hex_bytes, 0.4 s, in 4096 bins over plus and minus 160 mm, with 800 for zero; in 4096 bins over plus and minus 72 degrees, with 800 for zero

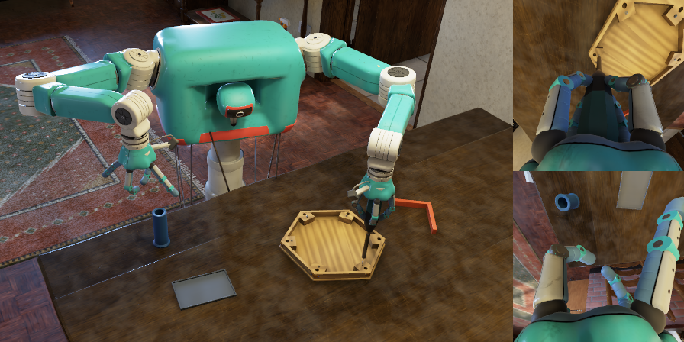R -247 824 1067, 0 100 0, -35 0 -94, 16, tips 0 -15 111, 95 0 110, 0 15 111, -96 0 109. L 327 902 1080, 2 100 0, -99 2 13, 27, tips 0 20 122, 20 0 122, 0 -20 122, -20 0 122. Base. Camera 1104, 2 58 81, 100 -4 0

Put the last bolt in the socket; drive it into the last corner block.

800800800800800800DEC80080080080080080080080080080080080080A7E8801800800800E908007FF7F48008008008007F3800800800800800800800
